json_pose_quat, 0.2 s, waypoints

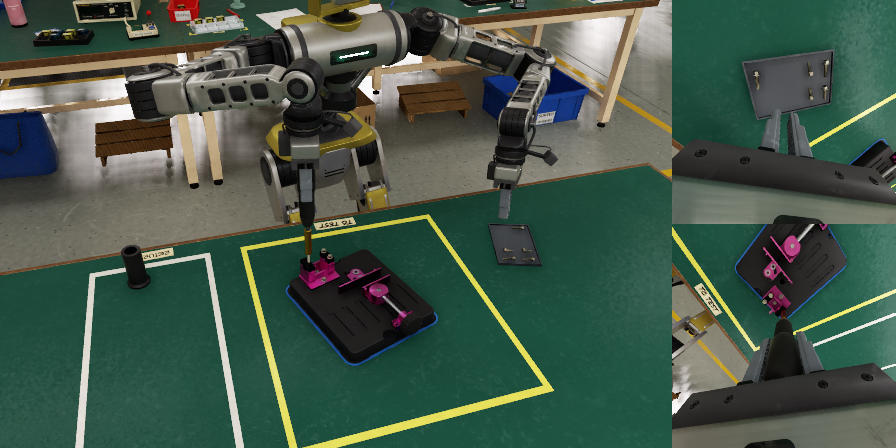R 411 -256 259, 0 -1 -100, 92 -38 0, 34. L 434 226 68, 22 -11 -97, 62 -75 22, 12. Base. Camera 1231 -603 841, -72 36 -60, 45 89 0
{"right": {"position": [0.411, -0.256, 0.259], "rotation": [0.003, 0.832, 0.555, -0.003], "gripper": 0.034}, "left": {"position": [0.434, 0.226, 0.068], "rotation": [0.088, 0.933, 0.340, 0.084], "gripper": 0.012}, "base": [0.000, 0.000, 0.000]}

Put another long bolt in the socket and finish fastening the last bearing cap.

{"right": {"position": [0.411, -0.256, 0.260], "rotation": [0.002, 0.832, 0.555, -0.002], "gripper": 0.024}, "left": {"position": [0.434, 0.254, 0.065], "rotation": [0.032, 0.911, 0.411, 0.030]}}
